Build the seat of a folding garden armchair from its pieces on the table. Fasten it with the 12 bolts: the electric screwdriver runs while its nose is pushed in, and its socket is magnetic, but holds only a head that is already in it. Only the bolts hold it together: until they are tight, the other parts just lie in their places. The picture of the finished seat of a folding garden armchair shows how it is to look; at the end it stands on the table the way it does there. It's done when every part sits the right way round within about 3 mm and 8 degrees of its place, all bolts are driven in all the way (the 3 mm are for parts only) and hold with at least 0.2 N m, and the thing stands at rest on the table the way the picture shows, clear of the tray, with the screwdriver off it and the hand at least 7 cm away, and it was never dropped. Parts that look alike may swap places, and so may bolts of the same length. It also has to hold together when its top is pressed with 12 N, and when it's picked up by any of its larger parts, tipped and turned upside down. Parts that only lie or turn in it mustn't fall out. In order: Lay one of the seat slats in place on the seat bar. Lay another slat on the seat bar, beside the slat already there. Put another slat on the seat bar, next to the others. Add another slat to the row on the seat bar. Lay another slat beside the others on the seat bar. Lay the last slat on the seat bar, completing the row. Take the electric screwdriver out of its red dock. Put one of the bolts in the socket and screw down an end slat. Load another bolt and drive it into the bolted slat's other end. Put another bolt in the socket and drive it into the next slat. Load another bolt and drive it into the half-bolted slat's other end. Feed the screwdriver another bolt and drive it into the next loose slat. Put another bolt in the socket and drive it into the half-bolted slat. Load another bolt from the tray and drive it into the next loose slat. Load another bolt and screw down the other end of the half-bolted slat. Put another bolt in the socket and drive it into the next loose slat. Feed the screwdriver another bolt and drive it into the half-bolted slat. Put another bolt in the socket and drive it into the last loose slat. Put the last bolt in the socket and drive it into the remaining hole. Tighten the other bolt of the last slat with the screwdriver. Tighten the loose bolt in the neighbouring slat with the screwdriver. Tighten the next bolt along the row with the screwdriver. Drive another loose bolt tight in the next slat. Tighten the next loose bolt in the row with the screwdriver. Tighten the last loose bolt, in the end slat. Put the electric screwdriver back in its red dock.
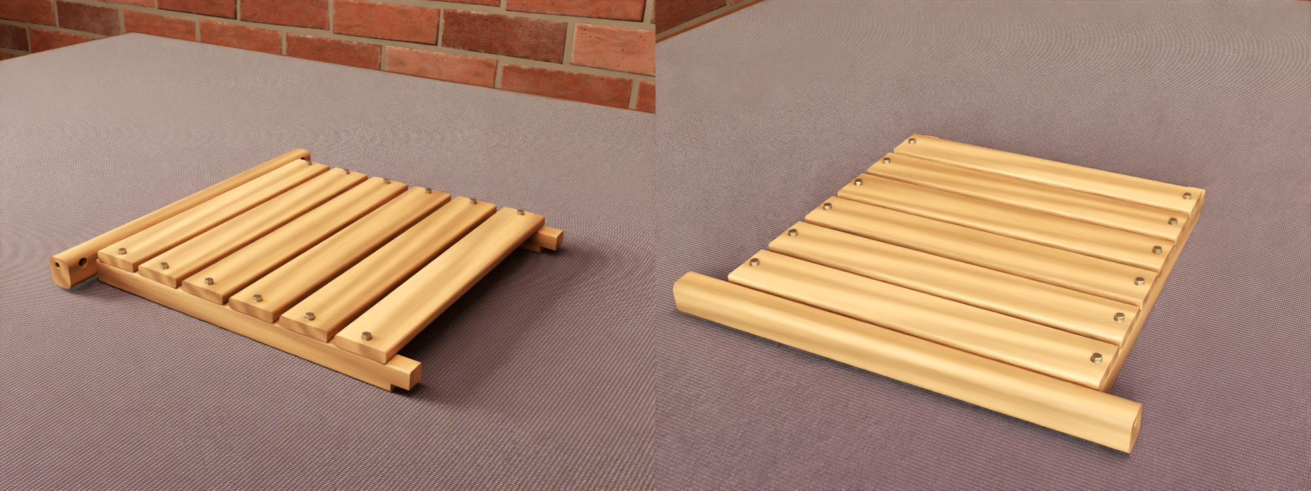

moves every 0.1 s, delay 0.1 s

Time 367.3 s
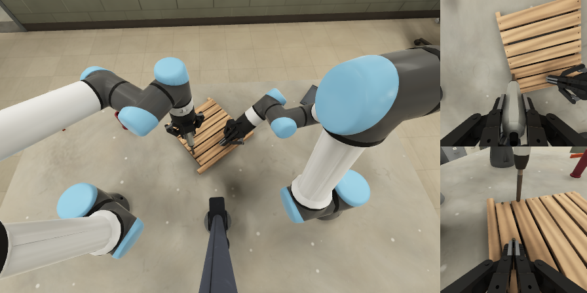C563 R503699356430563468458500591002 L472661345500600500591500541027

hold
hold
hold
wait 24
L500501500
L500498500
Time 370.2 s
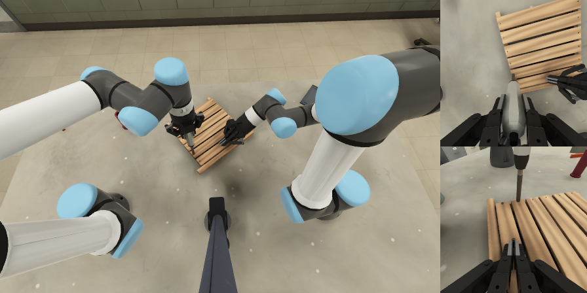C563 R503699356430563468458500591002 L472661345500600500591500541027

L500495500
L500491500
L500483501500500498500
L501480501501500496500
L502480500503500492500
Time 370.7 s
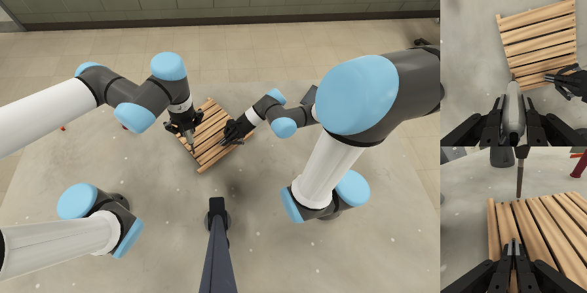C563 R503699356430563468458500591002 L472657345501600500591499541027

R501503500 L502482500505499486500
R501500500 L501486498508499481500
R501496500 L502491497510499478500
R500492500 L504495496511500478500
R499489500 L506499496511501481500
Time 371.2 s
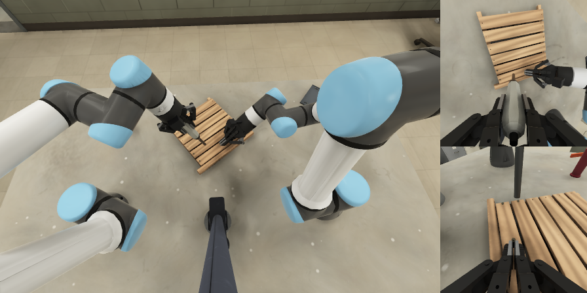C563 R504698356430564468459500591002 L473649344533593513585464540027

R500489500 L508504498508501487500
R500490500 L508507500505500493500
R500493500 L506507502502500497500
R500495500 L505506502
R500497500 L503505501
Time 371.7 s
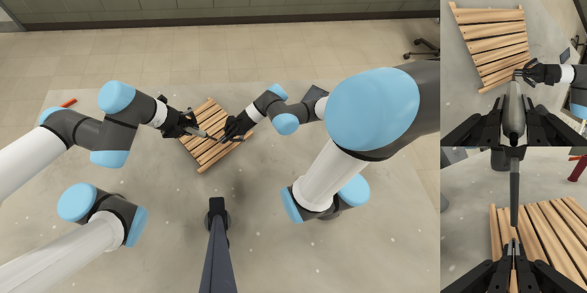C563 R504693356430564469459499591002 L477652344548585522578447534027

L502503501
L501502501500500499500
L501502500
hold
L500500500
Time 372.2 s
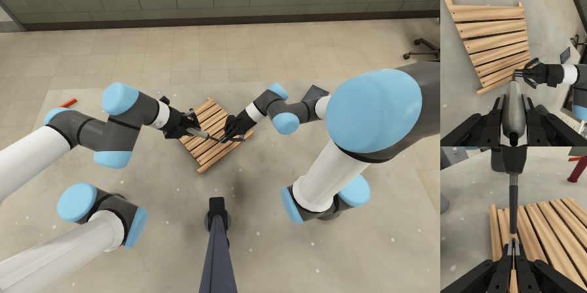C563 R504693356430564468458500591002 L478654344549585521577447534027

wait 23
L501500500
L502501501
L502502501
L501502501
L501502501
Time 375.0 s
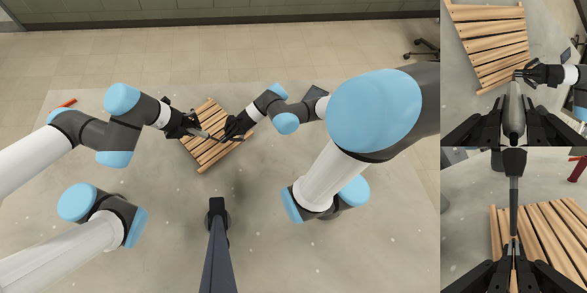C563 R504693356430564468458500591002 L479655345549585521577447534027

L501502501
hold
L501501501
L501501501499498499500
L501501500497495498500
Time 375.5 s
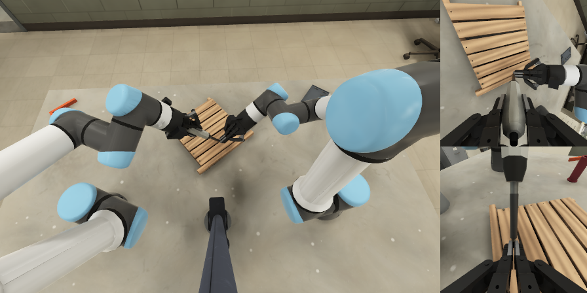C563 R504693356430564468458500591002 L479656345549585521577447534027

L501500500493486496500
L501500500487477494500
L500500500484471492500
L500501500483470492500
hold
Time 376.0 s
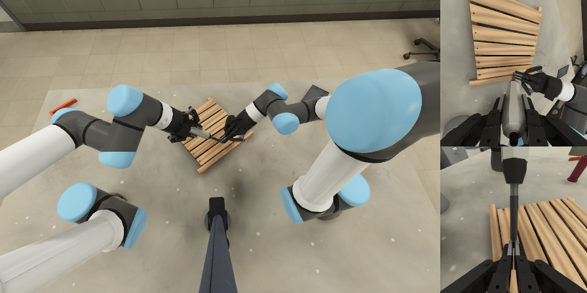C563 R504693356430564468458500591002 L479656345549584522557450566027

L500500500501501500500
L500500500511518505500
L501500501518531508500
L501500501522538510500
L501500500523539510500
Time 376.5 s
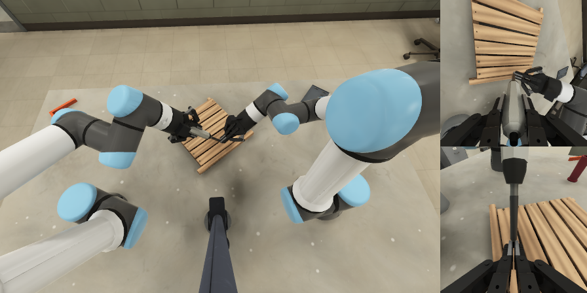C563 R504693356430564468459500591002 L479656345549584522559449562027

L500500500523539510500
L500500500522538510500
L500500500516527508500
L500500500507512504500
L500500500497495499500
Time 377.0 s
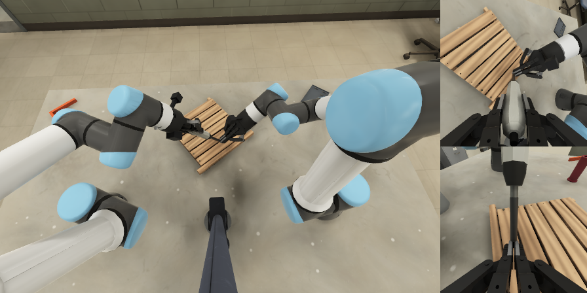C563 R504693356430564468459500591002 L480657345549584522587454482027

L500500500490482496500
L500500500486476494500
L500500501485474493500
L500500500487478494500
L500500500491484496500
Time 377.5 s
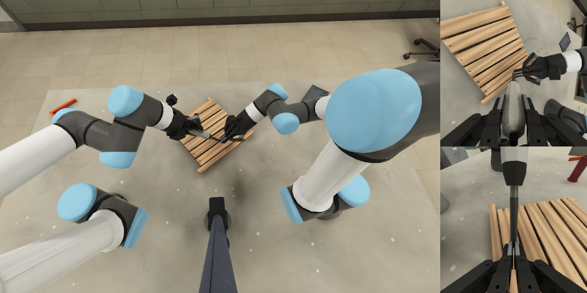C563 R504693356430564468458500591002 L480657345549584522585448511027

L500500500495491498500
hold
hold
hold
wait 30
R500500500500500500514
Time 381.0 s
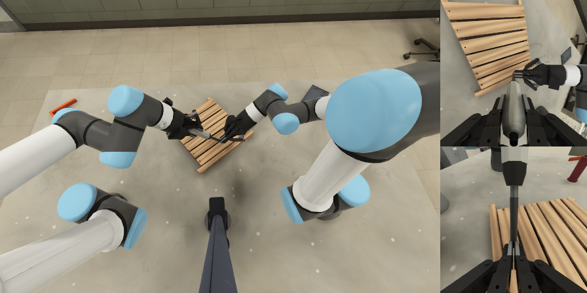C563 R504693356430564468459500591002 L480657345549584522577446534027

R500500500500500500509
hold
hold
hold
hold
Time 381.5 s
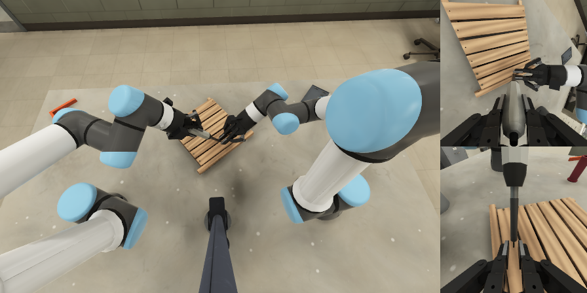C563 R504693356430564468459500591015 L480657345549585522578447534027

R500499500
R502497501
R505495502 L499498499
R509491505 L498496499
R514486507 L497493499
R520480510500500499500 L500489503499500501500
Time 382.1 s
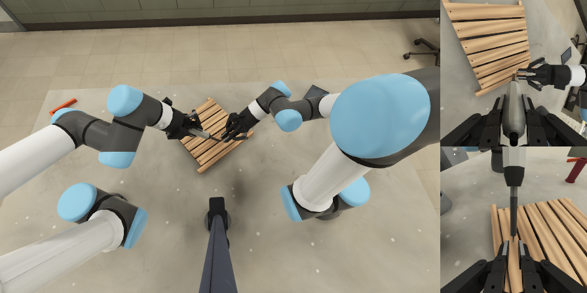C563 R507690357430564469459500591015 L479656345549585522577447534027

R526476513500501498500 L504485509498499502500
R533477517500504495500 L515485521495499506500
R539481520500506492500 L528485533493500510500
R543486523499508489500 L540488544491500514500
R545490523499510487500 L547491550491500516500
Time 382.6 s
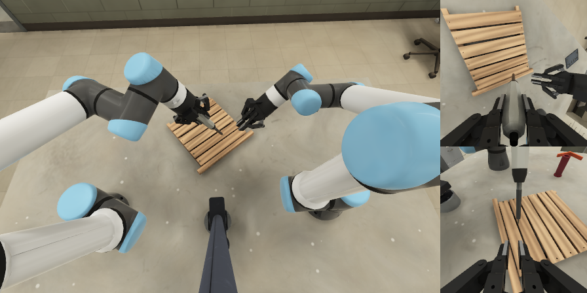C563 R524678365433570474466502594015 L488649356537592514583460539027

R547494523499511487500 L550498550492500517500
R548496524499512487495 L551503548493500517500
R547499524499512487500 L544508540495501514500
R546500524499512487500 L536511531497501511500
R547502524499512487500 L524510520499501507500
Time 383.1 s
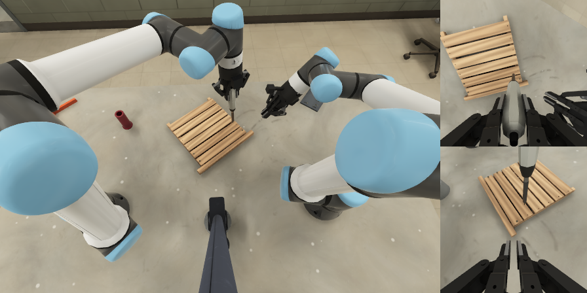C563 R550676377446583486489510599010 L514650380506600501591494541027

R547503523499513487500 L512508510500501503500
R547504523499513487500 L504504504501500500500
R547505523500513487500 L501502502
R548506524500513487500 L500500501
R548507523499514488500 L500500500
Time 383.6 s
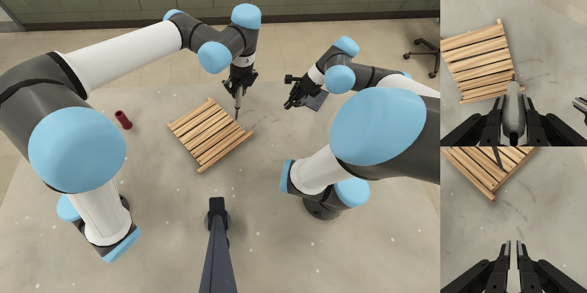C563 R576678389463593495515511598010 L519654384501600500591499541027

R548508524499514488500
R548510524499514487500 L500501500
R546512523499514488500 L499501500500500501500
R546513523500514488500 L499501500
R545516523500514488500 L500501500
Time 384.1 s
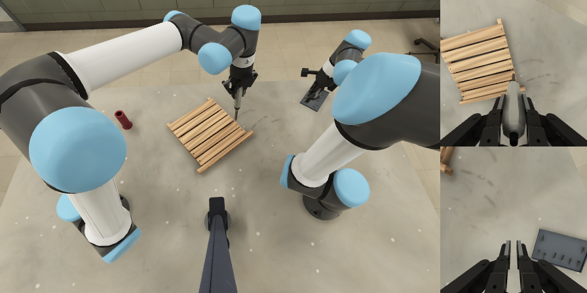C563 R601683401482598499542508590010 L519654384500600500591499541027

R543519523500514489500
R538522520500512491500 L500501500
R534525517500509492500
R524524512500505494500 L500500500
R514521507501503497500 L500500500
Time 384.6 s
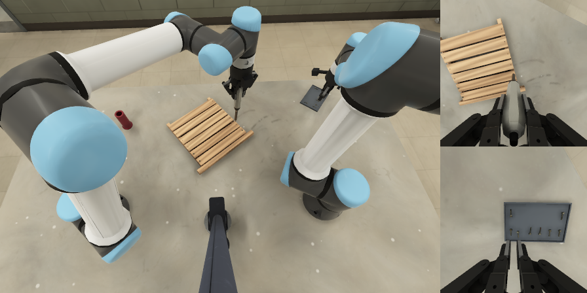C563 R622694411498600499561502579010 L519655384500600500591500541027

R506515504
R502510501
R500505500500500499500
hold
hold
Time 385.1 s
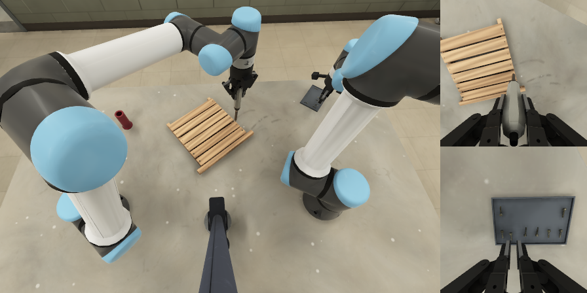C563 R625700412500600500562500578010 L519656384500600500591500541027

hold
hold
hold
hold
hold
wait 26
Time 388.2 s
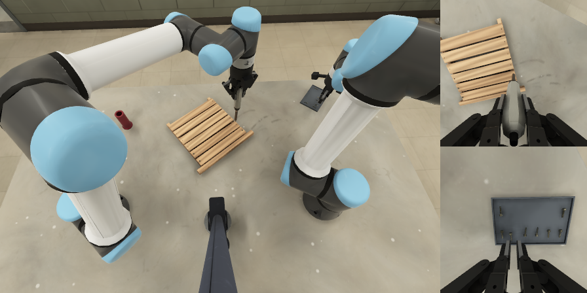C563 R625700412500600500562500578010 L519655384500600500591500541027

hold
hold
hold
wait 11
L500500499
L501500499
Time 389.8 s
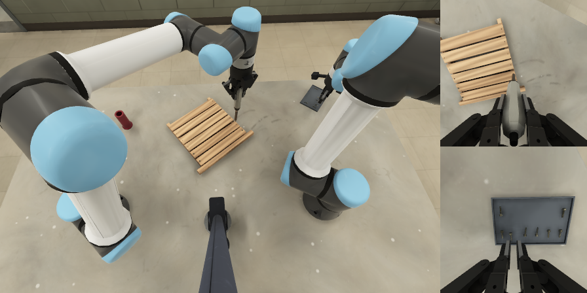C563 R625700412500600500562500578010 L519655384500600500591500541027

L501500499
L501501498
L501501497
L502500498
L502500498
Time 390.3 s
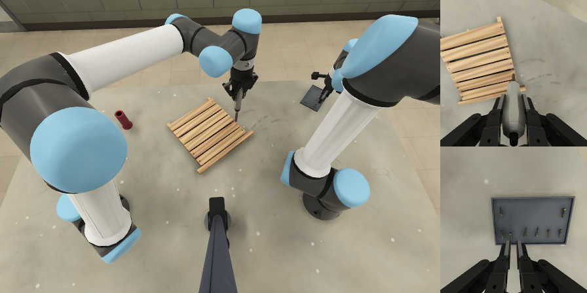C563 R625700412500600500562500578010 L519656383500600500591500541027

hold
L501500498
L501500499
L500501499
hold
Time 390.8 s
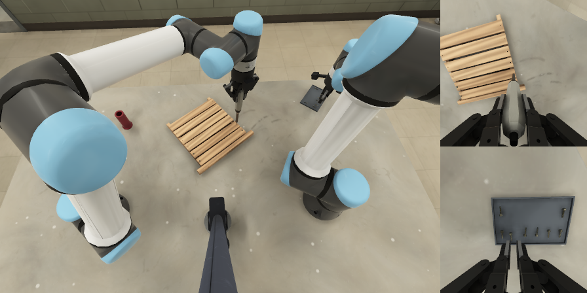C563 R625700412500600500562500578010 L520657382500600500591500541027

L500500500
L500501500
hold
L500501500
L500501500
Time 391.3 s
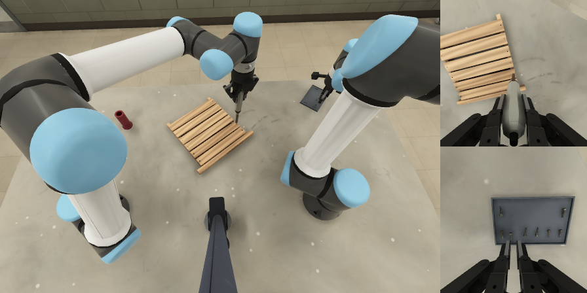C563 R625700412500600500562500578010 L520658382500600500591500541027

L500501500
L500501500
hold
hold
hold
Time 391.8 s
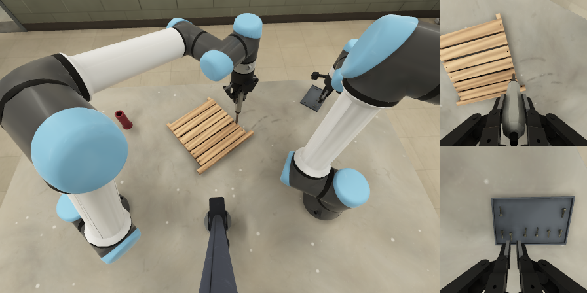C563 R625700412500600500562500578010 L520659382500600500591500541027

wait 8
R501499501
R503496504500499500500
R506492509500498500500
R512488516500496500500
R517488522500495500500
R519495525500495500500
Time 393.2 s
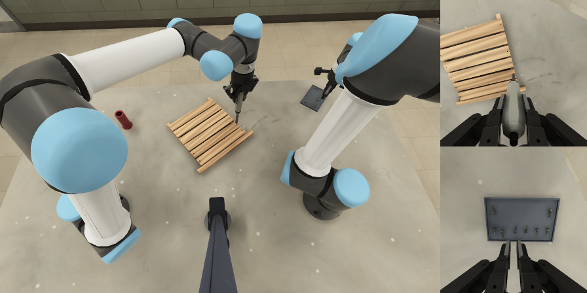C563 R628697416500600500559500580010 L520659382500600500591500541027

R517503524500495500500
R512509516
R506511508500498500500
R502509503
R500506501
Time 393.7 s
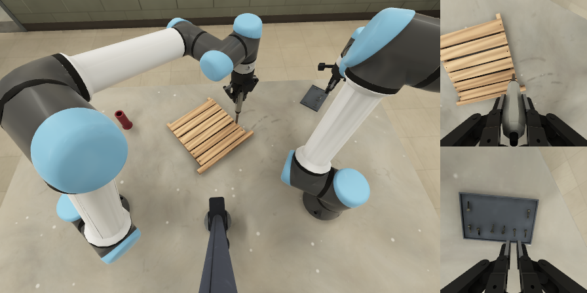C563 R635699426500600499553501585010 L520659382500600500591500541027

hold
R500501500
hold
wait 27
R500501500
R500505500
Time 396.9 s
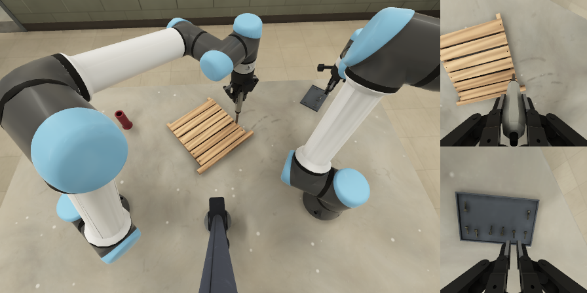C563 R635700426500600500553500585010 L520659382500600500591500541027

R500509500
R500511500
R500510501501501500500
R500507500
R500503500
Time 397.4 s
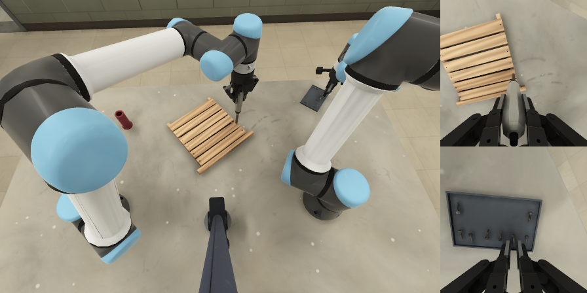C563 R635705427500600500554500584010 L520659382500600500591500541027

R500502500
R500502500
R500502500
R500502500
R500502500
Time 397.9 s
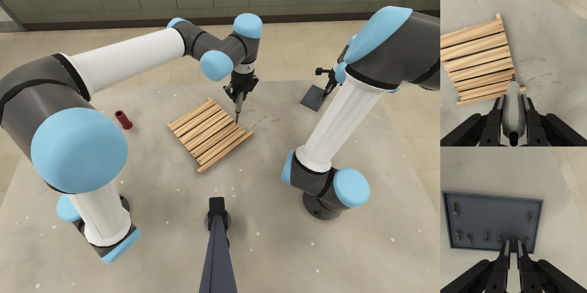C563 R635706427500600501554500584010 L520659382500600500591500541027

hold
hold
R500500500500500500503
R500500500500500500503
R500500500500500500494
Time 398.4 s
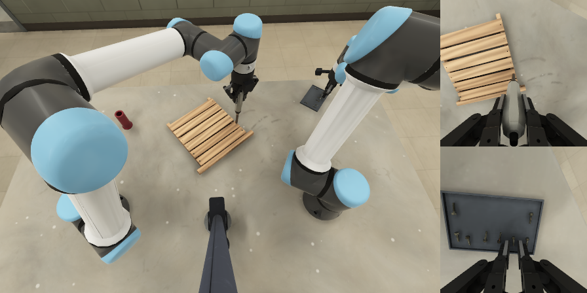C563 R635706427500600501554500584013 L520659382500600500591500541027

hold
hold
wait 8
R499500501
R498501501
R498501501
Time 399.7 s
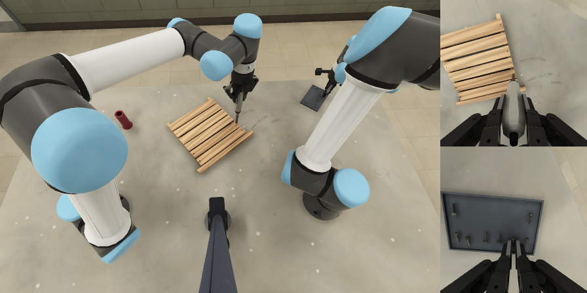C563 R635706427500600501554500584005 L520659382500600500591500541027

hold
R499500500
R499501500
hold
R500501501
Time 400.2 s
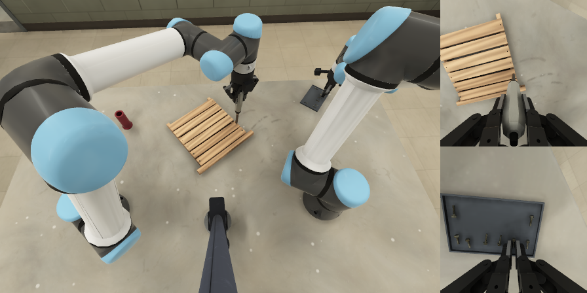C563 R635706427500600501554500584005 L520659382500600500591500541027

hold
hold
hold
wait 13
R500501500500500500495
hold
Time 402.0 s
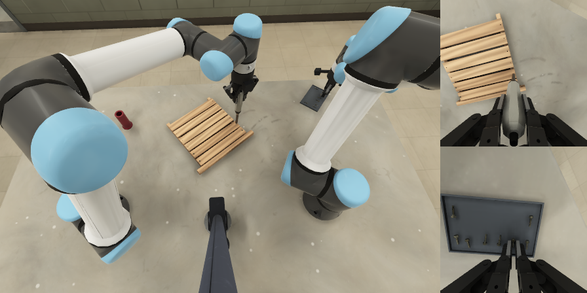C563 R635706427500600500554500584005 L520659382500600500591500541027

hold
hold
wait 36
R499499500 L500500500
R499497499
R500491500 L500501500
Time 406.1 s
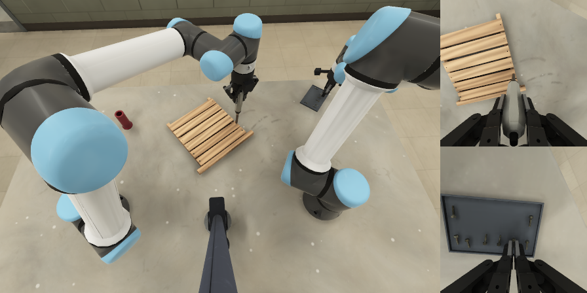C563 R635706427500600500554500584002 L520659382500600500591500541027

R500483500
R499476497 L500501501
R499473494500499500500 L500501501
R499476488500496499500
R498481482499491499500 L500501500
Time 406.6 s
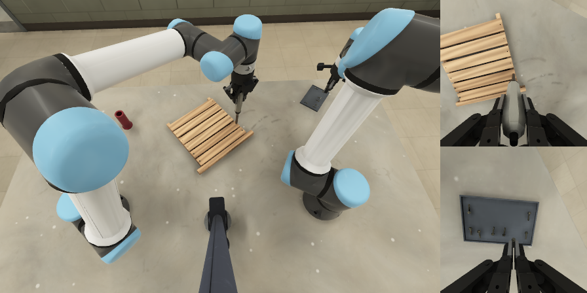C563 R634697426500600501553499585002 L520660382500600500591500541027

R496486478499484498500
R493488477500478496500
R490490476500473495500 L499500500
R488492477500470495500 L499501500
R486494478500469495500 L499501500
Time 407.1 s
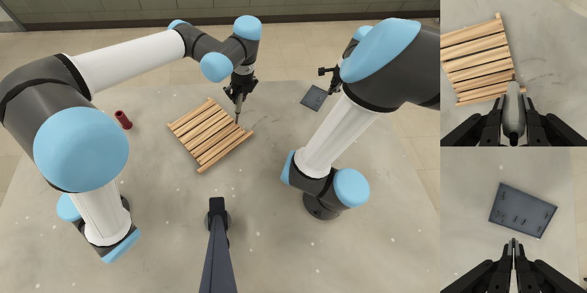C563 R631689414506600502522497597002 L520660382500600500591500541027

R484494478499470494500 L499500500
R483494478499470494500 L499500499
R482495479499470494500 L500500498
R481496480499469494500 L502500499
R481497480498469493500 L503500500499500500500
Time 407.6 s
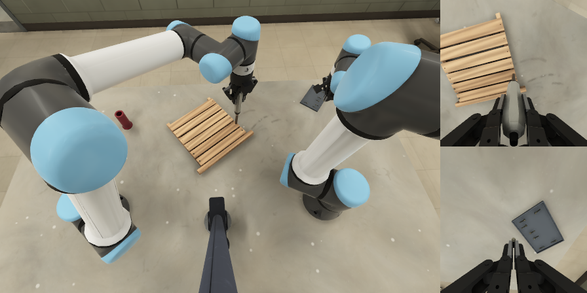C563 R622685403514599507465498594002 L519660382501600501591499541027

R480497481498470493500 L501500502
R479497482498470493500 L499501503
R478497482498470493500 L498501502
R479498482498470493500 L498501500
R478499483498470492500 L498501498
